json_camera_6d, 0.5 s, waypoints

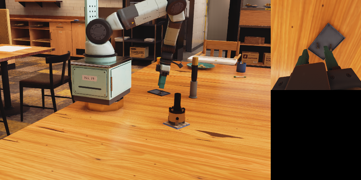R 147 -28 1752, -16 95 26, -4 -27 96, 45. Camera 498, 1 -96 -27
{"arm": {"position": [0.147, -0.028, 1.752], "rotation": [-0.986, -0.144, -0.082, -0.041, -0.268, 0.963], "gripper": 0.045}}

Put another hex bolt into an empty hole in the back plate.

{"arm": {"position": [0.148, -0.010, 1.763], "rotation": [-0.986, -0.129, -0.105, -0.067, -0.267, 0.961], "gripper": 0.040}}
